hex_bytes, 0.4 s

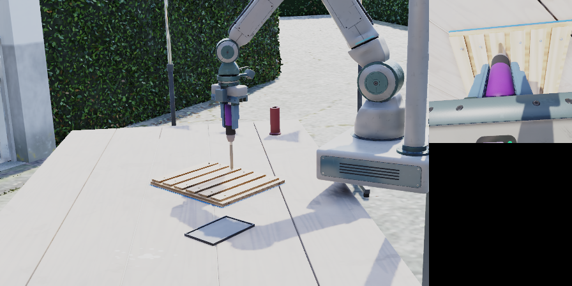R 30 411 1811, 0 100 0, 70 0 -72, 31. Base. Camera 574, -1 25 97, 100 4 0

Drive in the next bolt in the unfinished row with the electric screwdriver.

805807808800800800FD0800800800
